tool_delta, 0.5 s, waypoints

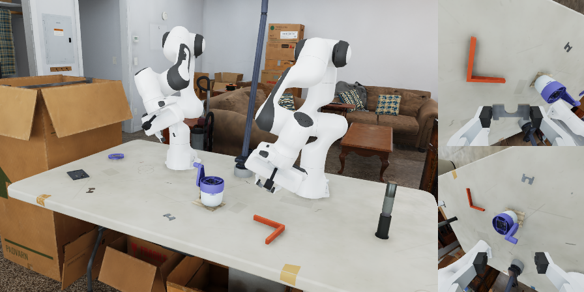R -188 363 1332, 41 88 -22, -75 46 47, 62. L 184 469 1112, -32 92 24, -90 -37 25, 49. Camera 662, 1 28 96, 100 -4 0

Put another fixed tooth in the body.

R479446504509508431500 L467606516485490444491
